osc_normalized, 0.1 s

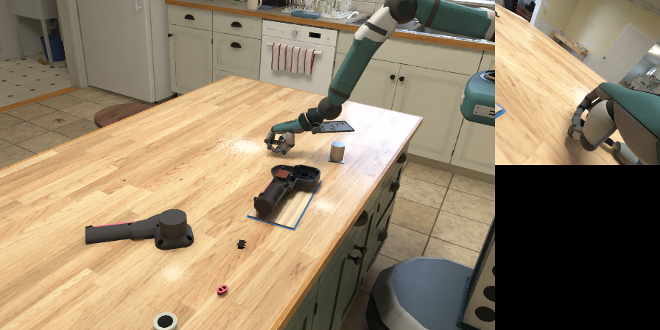R 656 269 10, 18 22 -96, 95 19 23, 0, tips 18 39 106, 20 51 107, 7 45 63. Base. Camera 85 1429 653, 44 -76 -47, -85 -52 4

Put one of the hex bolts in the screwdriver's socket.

[0.000, 0.000, 0.000, -0.017, 0.066, -0.010, 1.00, 0.000, 0.000, 0.000, 0.000, 0.000, 0.000, 0.000, 0.000, 0.000, 0.000, 0.000, 0.000]
